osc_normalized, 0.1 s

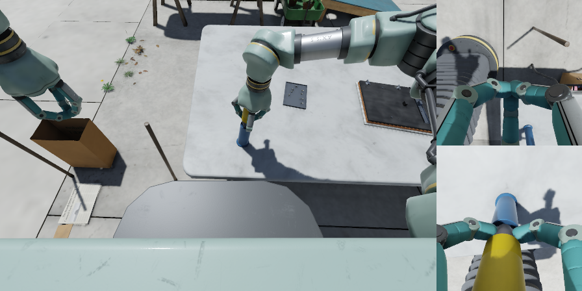R 480 -99 882, 0 0 -100, -65 -76 0, 22, tips 0 -23 134, 13 5 133, -17 11 135. L 386 346 1030, 0 0 -100, 87 49 0, 0, tips 0 6 143, 3 -1 141, -5 0 141. Base. Head 0 59. Camera 94 1 1368, 52 0 -86, 0 -100 0

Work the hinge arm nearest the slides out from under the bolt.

[0.001, -0.001, -0.009, 0.000, 0.000, 0.000, 0.90, 0.000, 0.000, 0.000, 0.000, 0.000, 0.000, 0.000, 0.000, 0.000, 0.000, 0.000, 0.000, 0.000, 0.000, 0.000, 0.90, 0.000, 0.000, 0.000, 0.000, 0.000, 0.000, 0.000, 0.000, 0.000, 0.000, 0.000, 0.000, 0.000, 0.000]
